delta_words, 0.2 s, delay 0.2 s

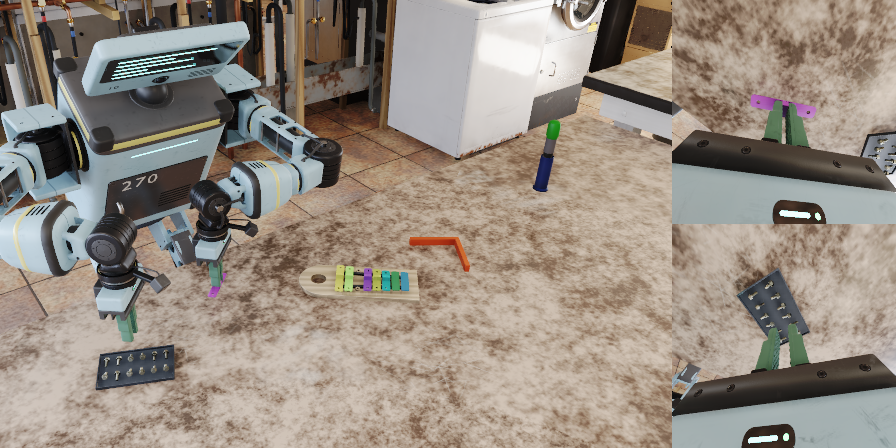R -369 802 897, 0 100 0, -5 0 -100, 14. L -250 867 1152, 0 100 0, -14 0 -99, 7. Base. Camera 915, 1 53 85, 100 -3 0

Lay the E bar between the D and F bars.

R right 0 L right 66 up 23 away 13 ccw 1 close 7 B500500500
